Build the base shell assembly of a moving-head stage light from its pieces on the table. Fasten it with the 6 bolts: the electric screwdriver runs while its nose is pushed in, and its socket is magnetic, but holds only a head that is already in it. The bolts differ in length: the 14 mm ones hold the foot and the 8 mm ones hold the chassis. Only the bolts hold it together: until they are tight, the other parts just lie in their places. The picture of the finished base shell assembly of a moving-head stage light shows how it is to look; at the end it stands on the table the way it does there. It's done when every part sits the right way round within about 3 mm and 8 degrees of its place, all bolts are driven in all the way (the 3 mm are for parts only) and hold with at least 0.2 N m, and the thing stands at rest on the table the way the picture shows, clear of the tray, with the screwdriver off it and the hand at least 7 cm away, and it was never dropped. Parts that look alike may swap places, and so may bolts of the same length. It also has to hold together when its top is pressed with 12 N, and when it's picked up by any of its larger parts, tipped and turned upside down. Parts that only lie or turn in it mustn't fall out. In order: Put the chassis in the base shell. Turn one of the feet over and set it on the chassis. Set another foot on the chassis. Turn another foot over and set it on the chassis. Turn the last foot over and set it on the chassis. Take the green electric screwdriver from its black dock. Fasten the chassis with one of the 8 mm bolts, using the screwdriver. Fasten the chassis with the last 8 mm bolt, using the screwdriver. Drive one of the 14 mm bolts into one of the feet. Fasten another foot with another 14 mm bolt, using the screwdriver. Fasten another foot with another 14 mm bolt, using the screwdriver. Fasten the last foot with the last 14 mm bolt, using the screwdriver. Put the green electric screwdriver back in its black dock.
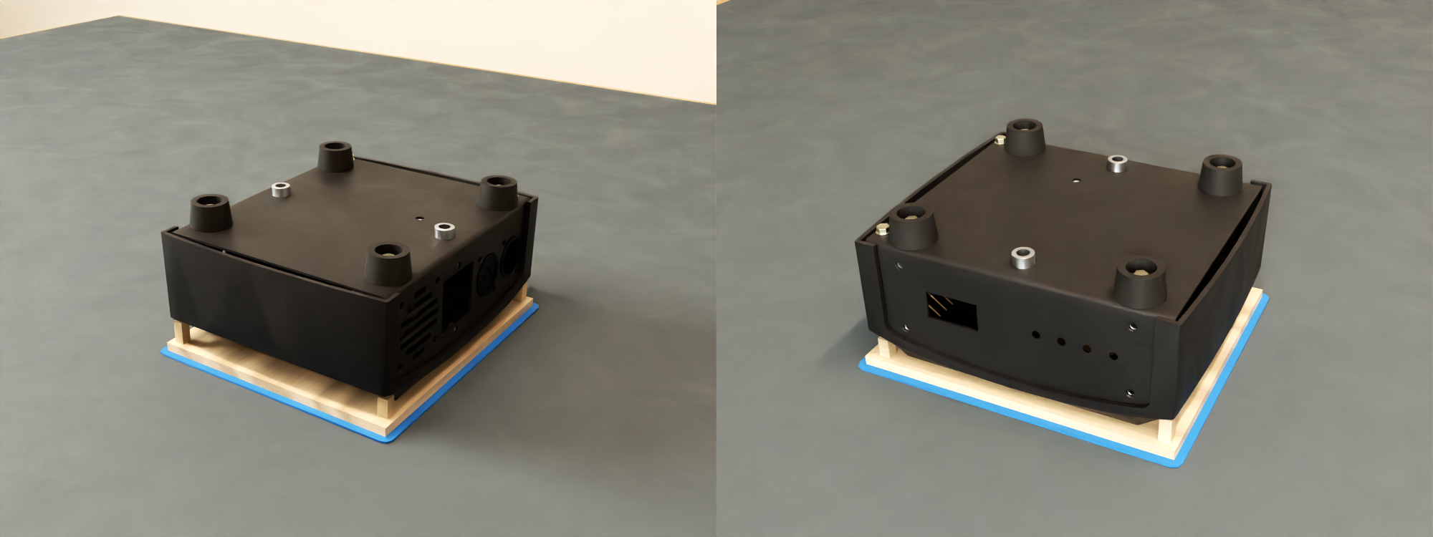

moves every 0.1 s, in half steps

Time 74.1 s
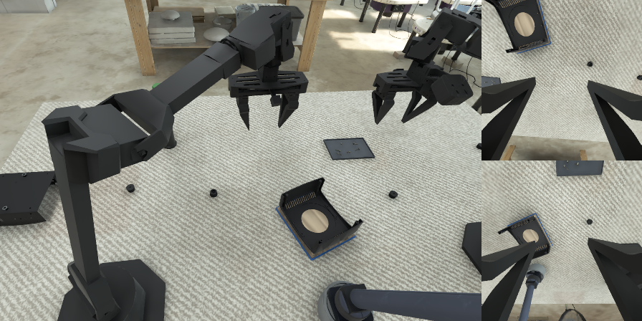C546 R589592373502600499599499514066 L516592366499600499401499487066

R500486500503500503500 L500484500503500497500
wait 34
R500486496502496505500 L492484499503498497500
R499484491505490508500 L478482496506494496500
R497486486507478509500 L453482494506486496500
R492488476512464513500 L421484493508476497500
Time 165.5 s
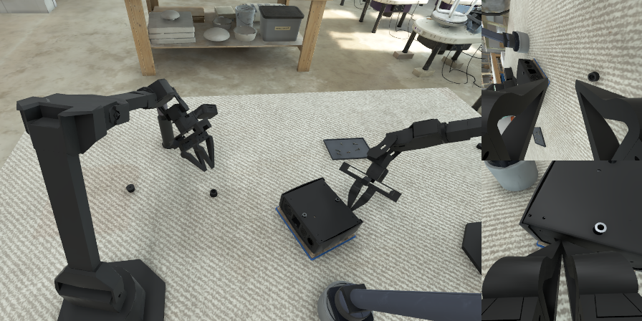C546 R576647343460578452424501565000 L483629365549570448440570539035

R518472515502500505508 L358506507544484547500
R519462516502500505517 L358510507542484546500
R519452516502502505500 L357516509542484546500
R519448516503502503527 L357526509542486546504
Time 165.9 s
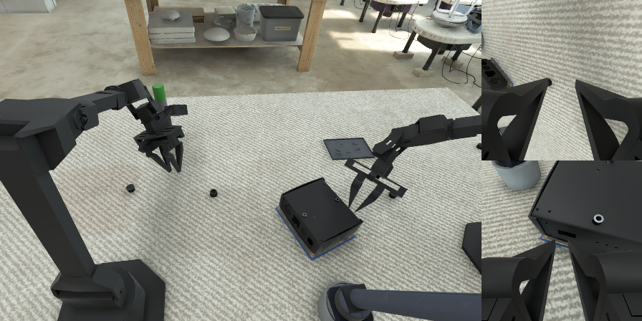C546 R579645344460578451424501565016 L463632365534588466424547545035

R520446514 L358536507542486546500
R520446514503502503515 L362542506542486546500
R516450513 L371542506539488543497
R512458513 L388536506534490539500
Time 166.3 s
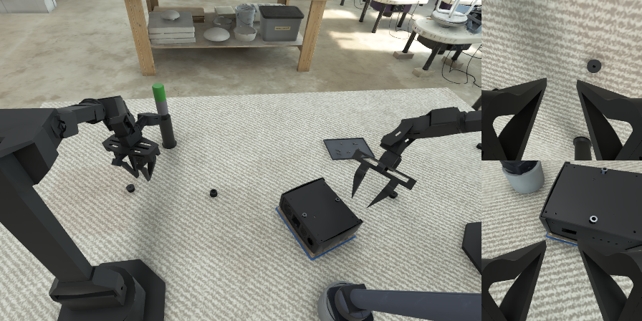C546 R583639347460578452425501566040 L438641366509599489411513544036

R505466508502500505500 L414526505527492530500
L440514507520494521500
L466502506
hold
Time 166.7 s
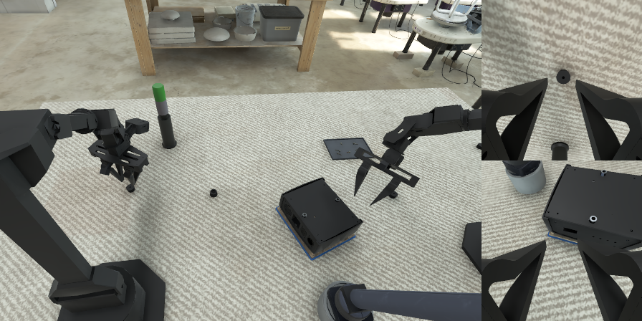C546 R584638347460578452424502565040 L429645366499600497409500542036

L494490504507500503500
hold
hold
hold
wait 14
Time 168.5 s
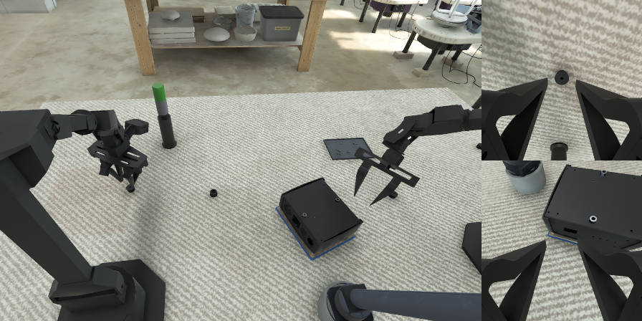C546 R584637347460578452424502565040 L429646366498600498409499543036

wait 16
L498486506
hold
hold
hold
hold
hold
hold
hold
hold
hold
hold
hold
L498490506504500501500
L499502504502500501500
L501514503500500500497
L501526503500500500507
L502532501500500500506
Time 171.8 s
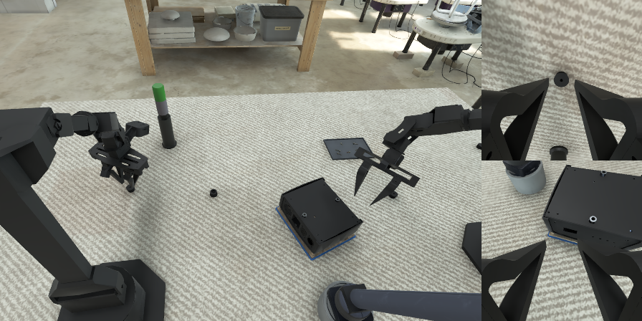C546 R584637347460578452424501565040 L429647366498600498410499543033

L502530501
L502526501
L502520501
L502514501
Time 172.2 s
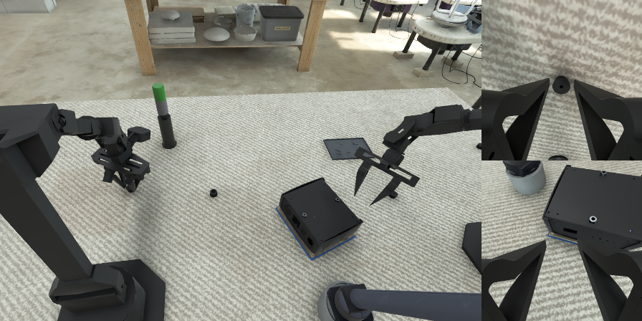C546 R584637347460578452424501565040 L429652366498600498409499543031

hold
L502502501502500501503
hold
L502500501500502500496
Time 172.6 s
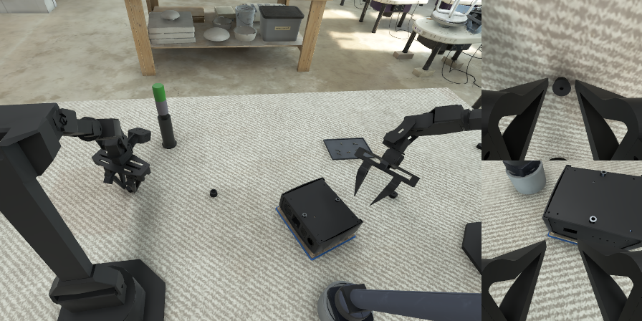C546 R584637347460578452424501565040 L429653366498600498409499542034

hold
L501498503500502500483
hold
L501496503502500501500
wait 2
L501496503502500501490
hold
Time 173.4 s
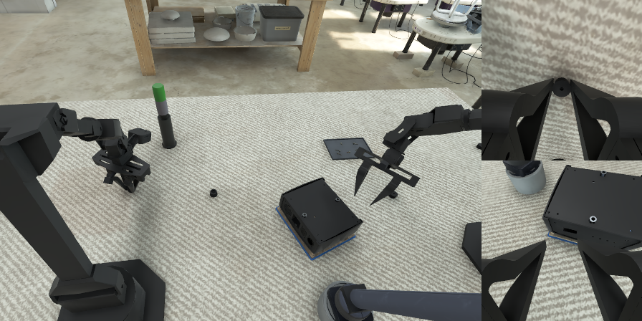C546 R584637347460578452424501565040 L429653366498600498410499543021

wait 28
R496482505 L500494504
R493486508499504508500 L500482511504500501500
R487490512493510512503 L501466515506500500500
R476486523486518520500 L504452517507500498500
R464482533480526529494 L514440520510500495500
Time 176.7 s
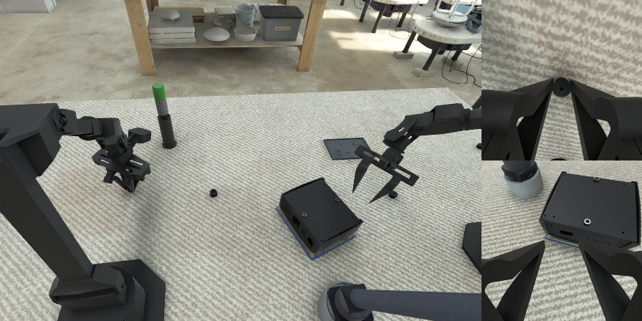C546 R582636348454574451426500568043 L429652366498600497410499543021

R450474545476536540500 L535436520509498488500
R440466554473542547497 L561438519506494479500
R434460558470546550500 L594446517500492468500
R431458557466548553500 L620456517497490458500
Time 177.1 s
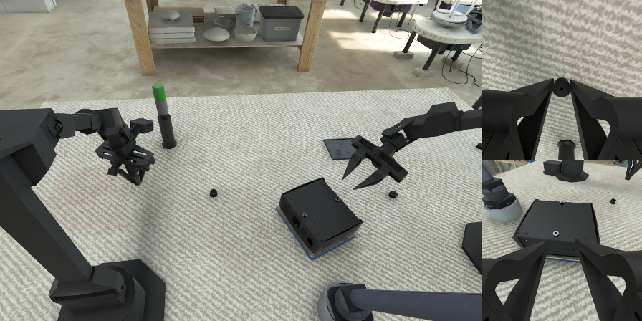C546 R574632355430554453442494581035 L437645367508600497409509540021

R429456556466548555500 L638458515495488451500
R430456554466546555500 L647458514497486447500
R431454555470542550500 L649458515497486447500
R437454553476538546500 L648460517495488447500
